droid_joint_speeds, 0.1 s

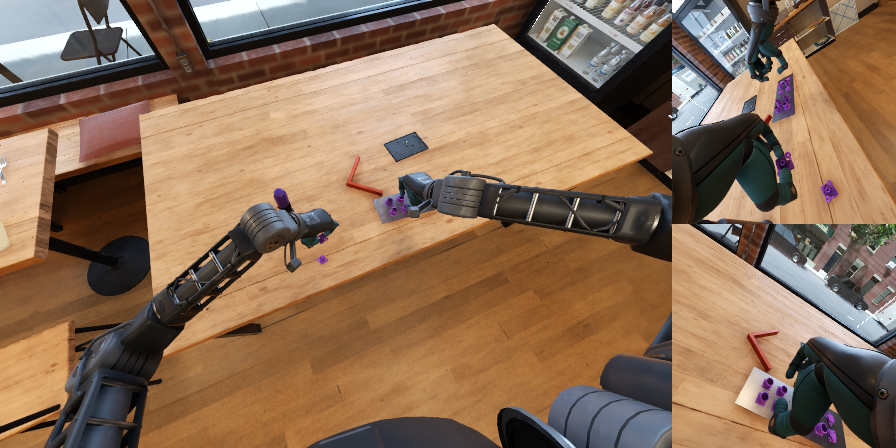R joints 96 74 -115 128 43 -57 73, 480 -285 135, 0 1 -100, 100 -4 0, 19, tips 17 23 106, 17 71 108, 7 43 74, -10 40 66. L joints 43 27 -60 111 52 -69 -1, 444 -32 110, 1 0 -100, -39 92 0, 9, tips 18 -30 106, 18 -62 107, 7 -45 63, -10 -43 56. Torso joints 321. Base. Head -15 66. Camera 218 -15 702, 40 -10 -91, -25 -97 0

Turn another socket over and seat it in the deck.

[0.02, 0.16, 0.13, -0.11, 0.53, 0.13, 0.10, 0.80, 0.000, 0.000, 0.000, 0.000, 0.000, 0.000, 0.000, 0.000, 0.000, 0.000, 0.000, 0.000, -0.01, -0.34, 0.01, -0.04, -0.56, -0.12, 0.82, 1.00, 0.000, 0.000, 0.000, 0.000, 0.000, 0.000, 0.000, 0.000, 0.000, 0.000, 0.000, 0.000, 0.000, 0.000, 0.000, 0.00, 0.00, 0.00]
